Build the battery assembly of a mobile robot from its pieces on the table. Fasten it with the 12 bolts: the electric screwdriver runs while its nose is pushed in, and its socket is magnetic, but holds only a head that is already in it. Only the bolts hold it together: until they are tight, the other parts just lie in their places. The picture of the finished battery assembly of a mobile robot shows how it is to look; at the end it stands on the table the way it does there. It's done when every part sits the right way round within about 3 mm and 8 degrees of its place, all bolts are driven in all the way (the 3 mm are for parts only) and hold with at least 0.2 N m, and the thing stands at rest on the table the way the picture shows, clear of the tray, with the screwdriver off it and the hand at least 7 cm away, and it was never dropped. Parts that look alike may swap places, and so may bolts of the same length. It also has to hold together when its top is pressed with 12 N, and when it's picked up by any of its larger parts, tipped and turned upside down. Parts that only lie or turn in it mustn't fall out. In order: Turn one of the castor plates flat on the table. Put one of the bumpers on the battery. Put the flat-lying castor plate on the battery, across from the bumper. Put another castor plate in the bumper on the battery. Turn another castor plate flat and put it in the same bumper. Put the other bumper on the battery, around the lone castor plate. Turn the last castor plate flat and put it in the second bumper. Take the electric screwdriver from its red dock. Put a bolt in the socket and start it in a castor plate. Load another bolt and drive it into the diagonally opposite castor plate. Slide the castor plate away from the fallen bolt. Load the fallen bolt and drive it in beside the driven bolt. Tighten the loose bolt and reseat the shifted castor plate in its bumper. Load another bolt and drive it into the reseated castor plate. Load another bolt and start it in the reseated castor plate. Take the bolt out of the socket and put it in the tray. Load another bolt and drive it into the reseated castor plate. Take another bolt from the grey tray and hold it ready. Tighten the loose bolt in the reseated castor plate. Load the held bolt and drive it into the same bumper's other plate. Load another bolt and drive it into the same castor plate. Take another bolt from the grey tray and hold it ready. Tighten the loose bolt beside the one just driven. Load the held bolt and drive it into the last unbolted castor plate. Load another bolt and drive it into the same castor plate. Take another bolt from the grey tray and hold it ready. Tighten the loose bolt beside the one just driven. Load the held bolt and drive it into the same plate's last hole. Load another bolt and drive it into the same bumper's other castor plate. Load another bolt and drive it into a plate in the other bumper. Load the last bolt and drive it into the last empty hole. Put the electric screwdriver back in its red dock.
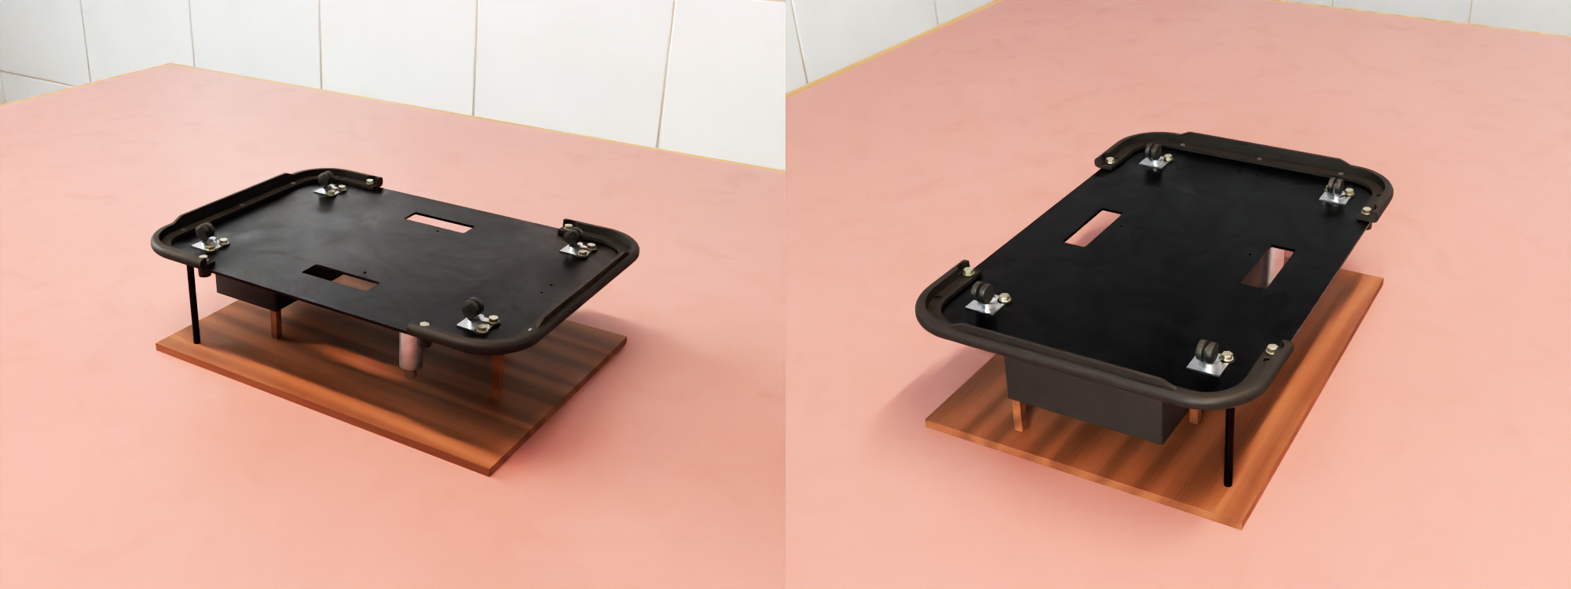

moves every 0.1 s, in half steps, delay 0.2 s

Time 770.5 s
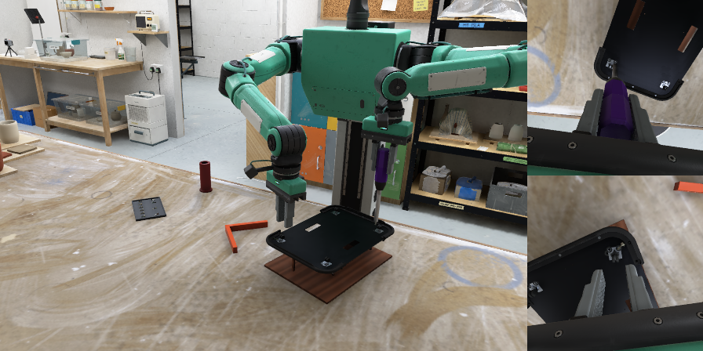C522 R514630488500600500449500586026e480554573 L575599501500600500417500556028e667532509

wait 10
R499502504 L500500503
R499508504500502500496 L500504503
R498516503 L499506504
R498522503 L498508503
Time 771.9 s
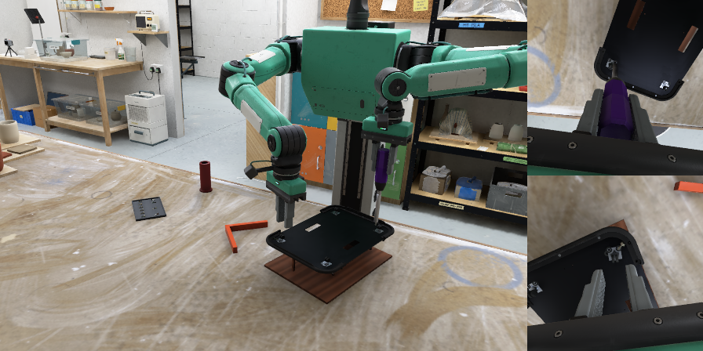C522 R514631489500600500449500586026e480554573 L575599501500600500417500556028e667532509

R499526504498502499500 L498510503
R499528504 L498508503
R498524503 L500504503
R498516503500500500503 L500502503
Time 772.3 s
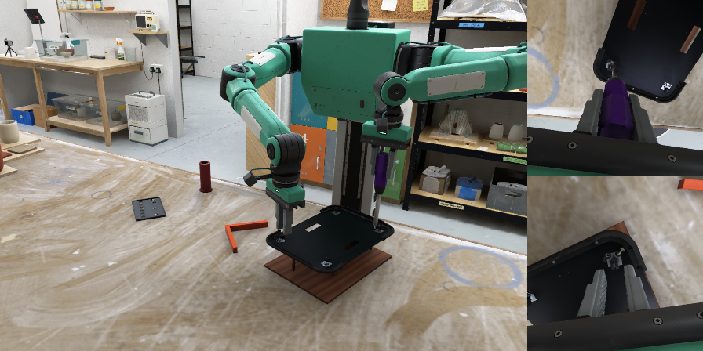C522 R514636489500600500450500587022e480557573 L575602501500600500417500556028e667533509

R499510504 L500500503
R501506506500500500496 L498500503
R499502504 L499498502
hold
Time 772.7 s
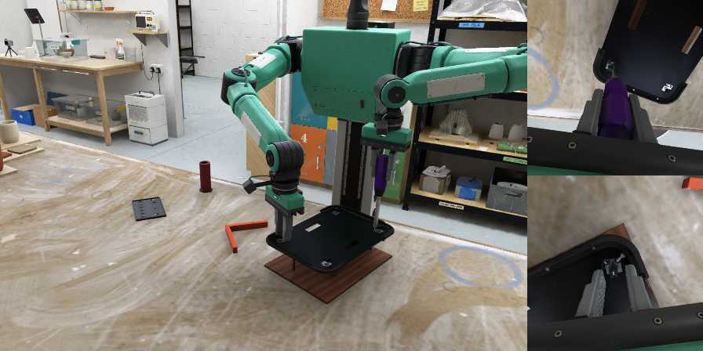C522 R514640489500600500450500587025e481560573 L575603501500600500417500556028e667534509

L499496504
L497498508
R500496503500500500496
L500498503
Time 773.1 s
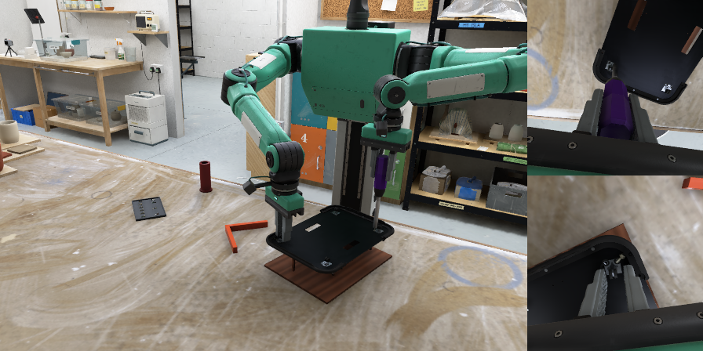C522 R513640489500600500450500587021e481560573 L575604501500600500417500556028e667534509

R500498503500500500496
L502500501
R499498504498500499497 L499500504
L497500508
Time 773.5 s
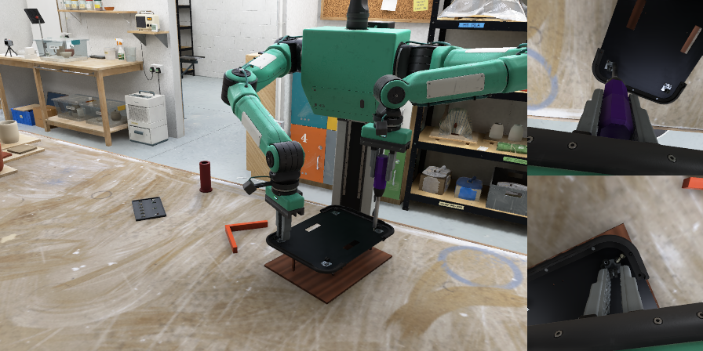C522 R514640489500600500450500587013e482560573 L575604501500600500417500556028e667534509

L498500506
L500500500
L503502500
L502504501
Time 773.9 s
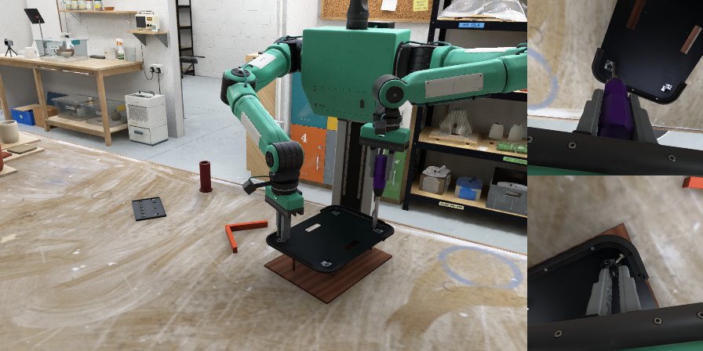C522 R513640489501600500450501587009e481560573 L575604502500600500417500556028e666534509

R500498503500500500503 L500504503
R500498503500500500503
R499498502500500500503
R499498502500500500497
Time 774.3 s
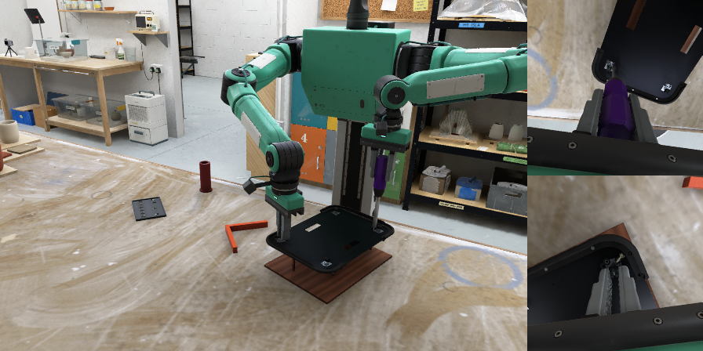C522 R514640489501600500450501587013e481560573 L575604502500600500417500556028e667534509

hold
R500498503500500500497
hold
R499498504499500502497
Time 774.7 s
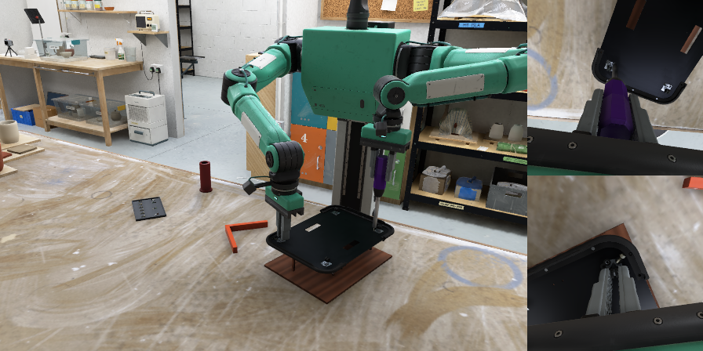C522 R513640489501600500450500587008e481560573 L575604502500600500417500556028e667534509

hold
R499498502500500500500
R499498502
hold
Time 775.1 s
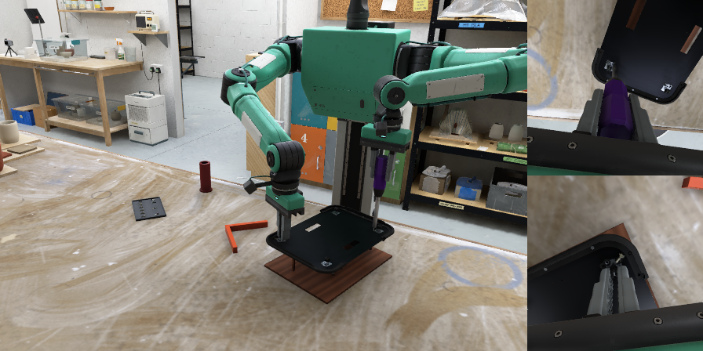C522 R514640489500600500450500587007e481560573 L575604502500600500417500556028e667534509

hold
hold
hold
hold
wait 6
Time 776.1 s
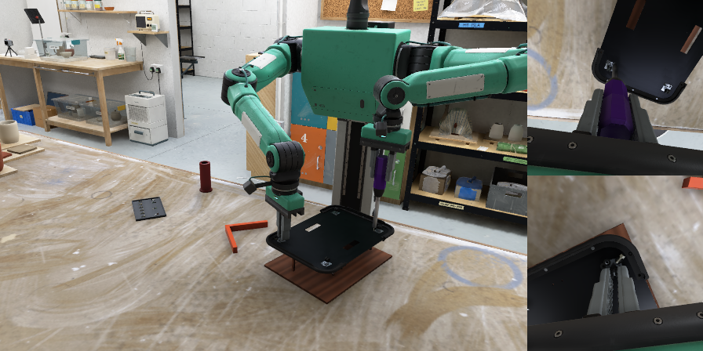C522 R514640489500600500451500587007e481560573 L575604502500600500417500556028e667534509

hold
hold
hold
hold
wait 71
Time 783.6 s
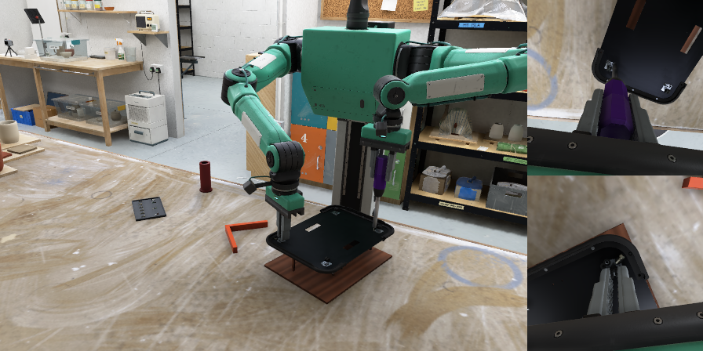C522 R514640489500600500451500587007e481560573 L575604502500600500417500556028e667534509

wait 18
L502502501
R502498501 L502500501
R504498501 L503498502
R507498500 L504498501
R510496500 L504500501
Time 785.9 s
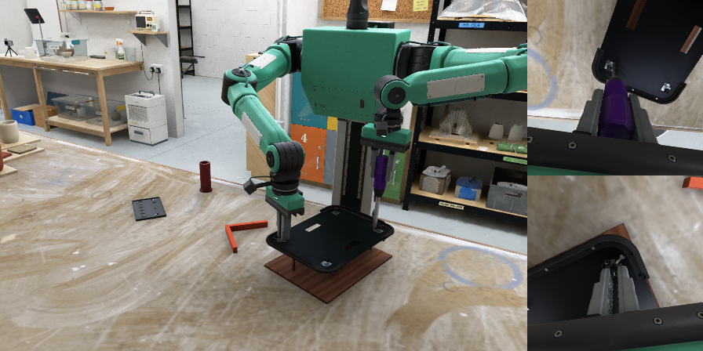C522 R514640489500600500451500587007e482560573 L575604502500600500417499556028e667534509

R512496501 L504500501
R513494500 L500496503
R517494497 L496492505
R521494495 L494492505
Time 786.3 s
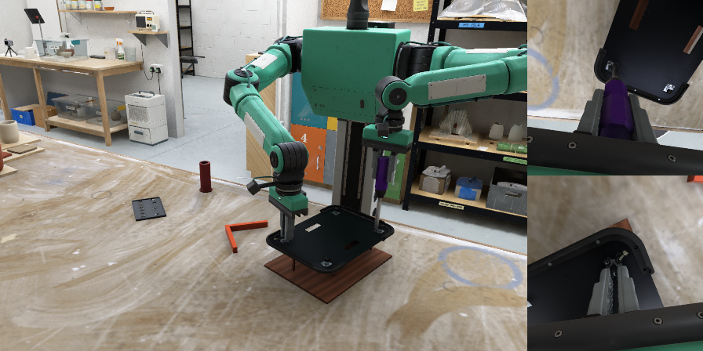C522 R516640488500600500450500587007e483560573 L576604501500600500417500556028e667534509

R521498495 L496494502
R520498497 L499498502
R518500499 L498498506
R513500500
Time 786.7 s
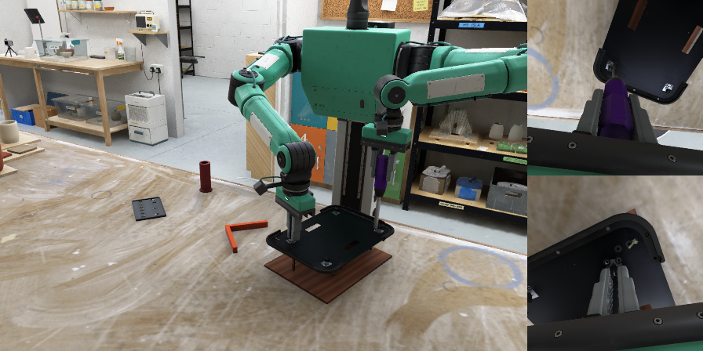C522 R521640486500600500450500587007e487560571 L575604501500600500417500556028e667534509

L499498502
hold
R498500503 L500496500
L500496503
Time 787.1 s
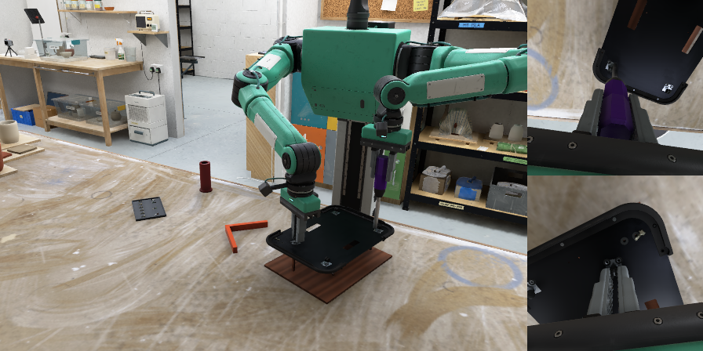C522 R523640486500600500450500587007e489561570 L575604501500600500417500556028e667534509

L500496507
hold
L499498502
L500498500
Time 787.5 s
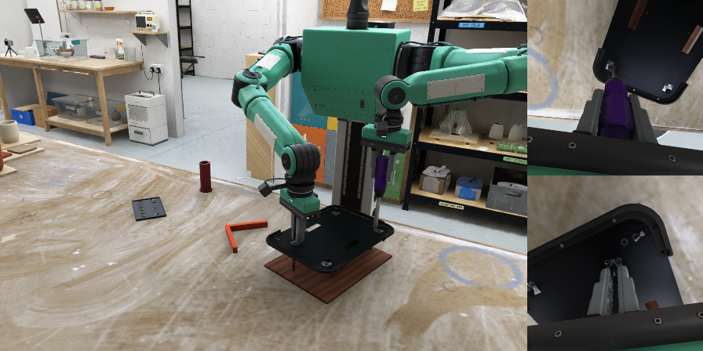C522 R523640486500600500451500587007e489561570 L575604502500600500417500556028e667534509

hold
L501498506
hold
hold
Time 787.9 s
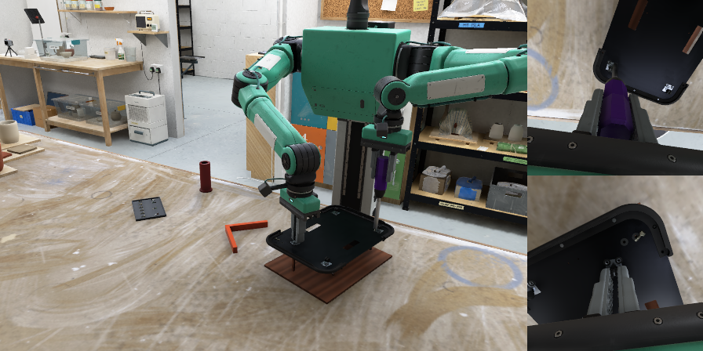C522 R523640486500600500450500587007e489561570 L576604501500600500417500556028e667535509

L499496502
hold
hold
hold
